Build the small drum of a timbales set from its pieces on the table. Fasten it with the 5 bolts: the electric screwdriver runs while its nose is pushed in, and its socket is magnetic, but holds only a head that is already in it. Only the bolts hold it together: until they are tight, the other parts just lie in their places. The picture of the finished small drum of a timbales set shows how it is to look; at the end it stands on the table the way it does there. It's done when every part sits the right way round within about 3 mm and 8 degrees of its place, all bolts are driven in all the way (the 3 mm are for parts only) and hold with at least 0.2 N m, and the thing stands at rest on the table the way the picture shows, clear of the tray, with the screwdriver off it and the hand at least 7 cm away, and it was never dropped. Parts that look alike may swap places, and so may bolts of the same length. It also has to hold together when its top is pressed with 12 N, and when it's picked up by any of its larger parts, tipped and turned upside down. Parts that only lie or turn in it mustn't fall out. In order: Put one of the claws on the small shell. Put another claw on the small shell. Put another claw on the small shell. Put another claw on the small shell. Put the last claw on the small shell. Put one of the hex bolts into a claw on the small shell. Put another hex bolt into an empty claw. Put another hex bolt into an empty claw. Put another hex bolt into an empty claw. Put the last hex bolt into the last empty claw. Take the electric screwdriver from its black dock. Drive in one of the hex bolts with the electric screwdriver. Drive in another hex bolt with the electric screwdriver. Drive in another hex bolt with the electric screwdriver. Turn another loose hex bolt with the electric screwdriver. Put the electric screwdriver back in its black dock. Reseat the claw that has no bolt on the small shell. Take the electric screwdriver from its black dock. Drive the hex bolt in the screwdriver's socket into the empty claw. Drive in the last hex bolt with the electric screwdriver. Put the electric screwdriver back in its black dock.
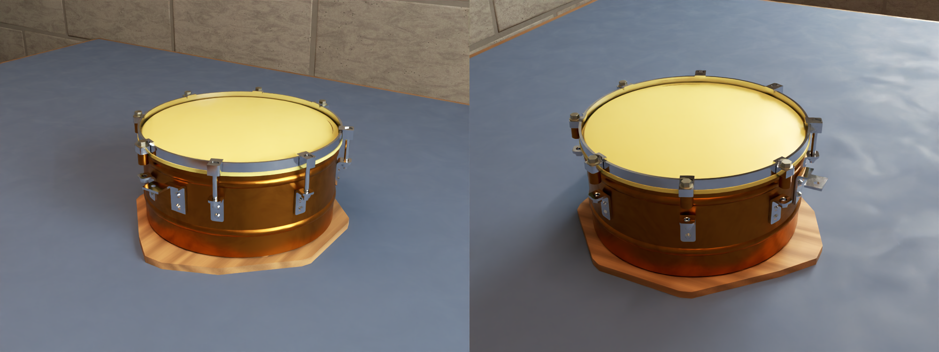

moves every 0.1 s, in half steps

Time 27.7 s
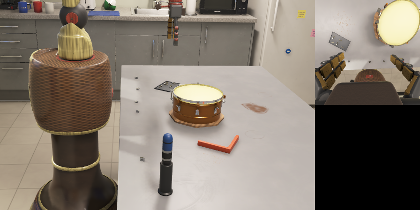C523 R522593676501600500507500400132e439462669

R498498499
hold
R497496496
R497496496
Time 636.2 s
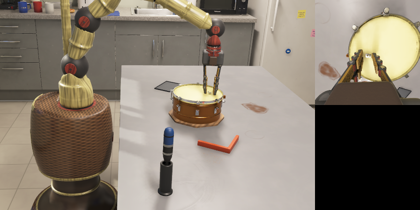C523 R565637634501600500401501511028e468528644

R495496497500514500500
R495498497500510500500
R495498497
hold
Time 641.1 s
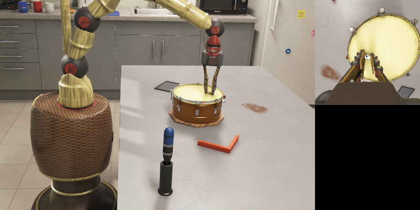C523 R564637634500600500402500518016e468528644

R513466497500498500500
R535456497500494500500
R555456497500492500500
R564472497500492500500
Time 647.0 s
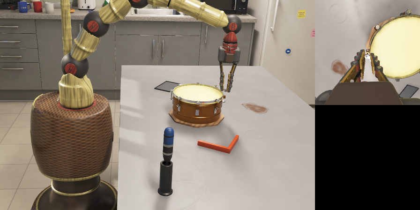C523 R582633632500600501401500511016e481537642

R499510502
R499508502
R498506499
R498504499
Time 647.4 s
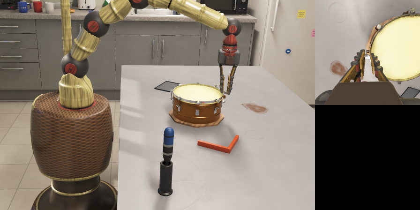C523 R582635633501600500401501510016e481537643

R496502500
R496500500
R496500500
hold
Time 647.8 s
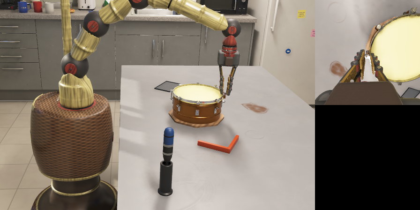C523 R582636633501600500401501510016e481537642

R496498500
hold
hold
hold
hold
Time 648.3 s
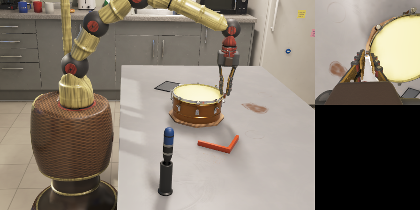C523 R581636633501600500401501510016e481537642

R497496501
R496496500
R496498500
R497502501
hold
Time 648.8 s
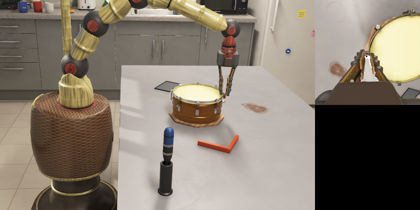C523 R581637633501600500401501510016e481537643

R500502500
hold
R498498499
hold
hold
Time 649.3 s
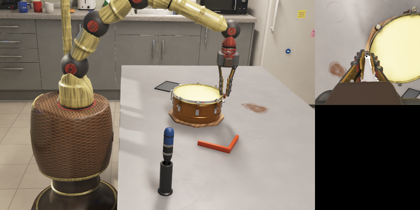C523 R581637633500600500401500510016e481537642

hold
hold
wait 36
R498498499500500500515
R498498499500500500509
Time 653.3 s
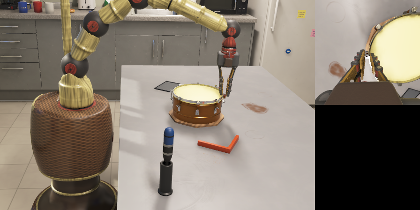C523 R581637633500600500401500510016e481537642

hold
hold
hold
hold
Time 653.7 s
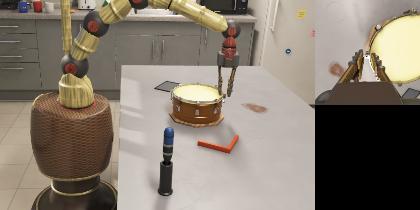C523 R581637632500600500401500510025e481537642

R496488498500500500535
R495472493500498500500
R486458475500492500500
R468452448500484500500
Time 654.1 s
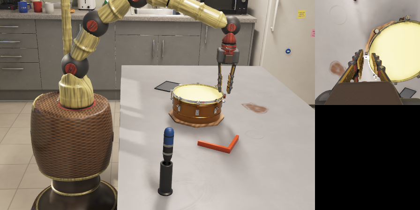C523 R579632629500600500400500506028e480536642

R457454425500478500500
R456454413500476500500
R456462409500478500500
R457468407500478500500
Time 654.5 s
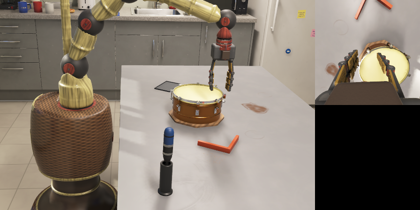C523 R570623610501600500401501489060e472530635

R455472406499478502500
R450472403499478502500
R447472404499478502500
R448468407500478500500
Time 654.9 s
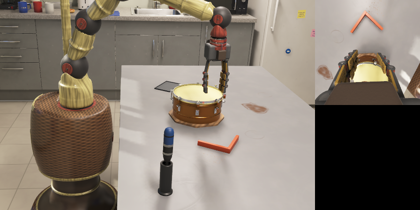C523 R560618588501600501404501472060e466528627

R451468410498480499500
R449470410497480501500
R449472410497480501500
R449472405499478502500
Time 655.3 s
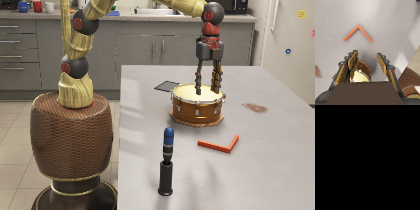C523 R549612568501600500409501458060e460526621

R451472406499478502500
R452476409497480501500
R452478413497480501500
R453478411497480501500
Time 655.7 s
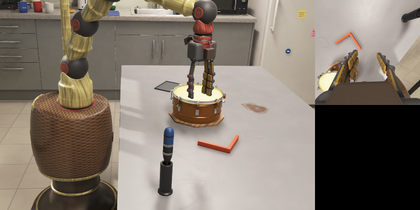C523 R539608547501600500418501443060e458527612

R456480409500480500500
R457480407500478500500
R455484406497478501500
R454484410497480501500
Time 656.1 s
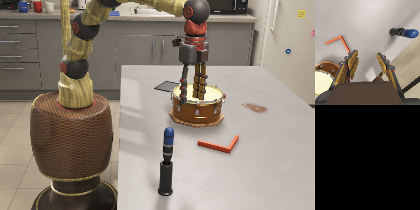C523 R530604526501600500428501431060e457531602

R453484411498480499500
R452488409498478499500
R451492406497478501500
R448498407497478501500
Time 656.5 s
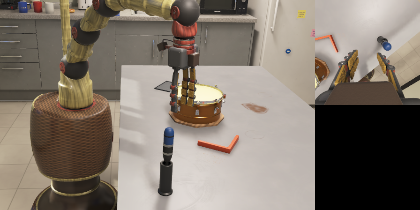C523 R520603505501600500440500420060e456538590

R453504416498480499500
R456510431500484500500
R469514451499490502500
R481518470497496501500
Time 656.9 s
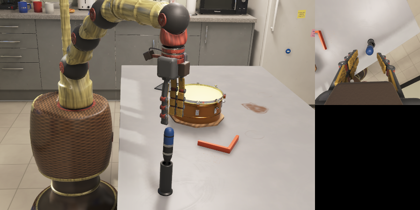C523 R512606491501600500449501414060e455547579

R491514487
hold
hold
hold
hold
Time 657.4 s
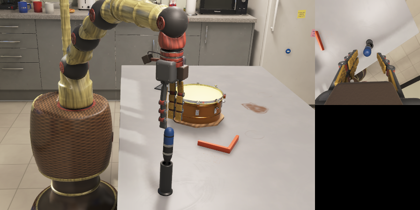C523 R512607490501600499449500414060e455547578

hold
hold
hold
hold
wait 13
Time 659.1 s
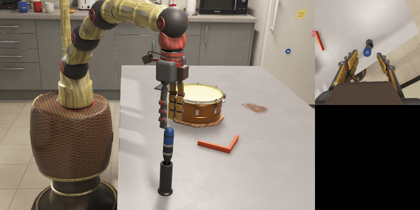C523 R512607490501600499449500414060e455547578

hold
hold
hold
hold
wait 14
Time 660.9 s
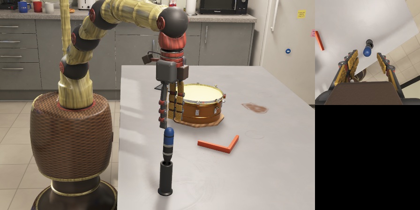C523 R512607490501600499449500414060e455547578

hold
hold
hold
hold
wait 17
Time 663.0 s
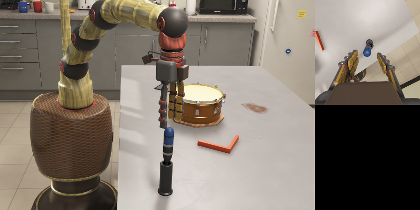C523 R512607490501600499449500414060e455547578

hold
hold
hold
hold
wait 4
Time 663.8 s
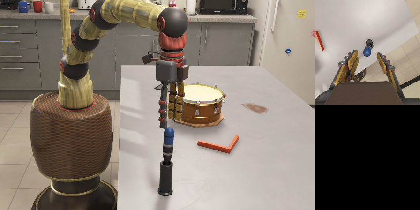C523 R512607490501600499449500414060e455547578

R498500504
R497516505
R496536507495500502484
R497556505489500504500
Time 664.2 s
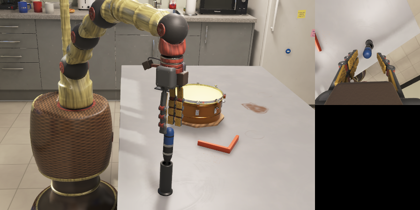C523 R512614490500600497449497414060e455546579

R499566502487500503500
R497568496
R495562493497500501500
R495546493
